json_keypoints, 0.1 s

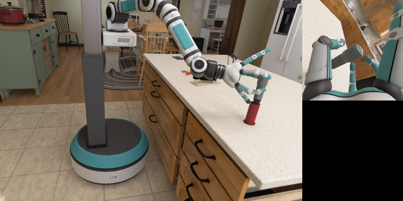R 559 -736 956, 86 -50 -7, -50 -86 0, 69, tips 0 -43 147, 112 -36 130, 25 34 147, -25 34 146, -112 -36 130. Base. Camera -58 -1361 1184, 24 88 -41, 97 -23 6
{"arm": {"points": [455.5, -676.1, 964.0, 581.4, -697.9, 956.0, 536.3, -775.0, 955.7], "thumb": [0.0, -43.1, 146.6], "index": [111.7, -36.2, 130.0], "middle": [24.9, 34.2, 146.6], "ring": [-25.0, 34.5, 146.2], "little": [-112.1, -36.3, 129.9]}, "base": [0.0, 0.0, 0.000]}

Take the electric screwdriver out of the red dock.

{"arm": {"points": [455.4, -676.1, 964.2, 581.5, -697.7, 956.2, 536.1, -775.3, 955.8], "thumb": [0.0, -43.6, 146.7], "index": [113.0, -36.3, 128.8], "middle": [25.6, 34.5, 146.6], "ring": [-25.8, 34.7, 146.2], "little": [-112.9, -36.4, 129.1]}, "base": [0.0, 0.2, 0.000]}
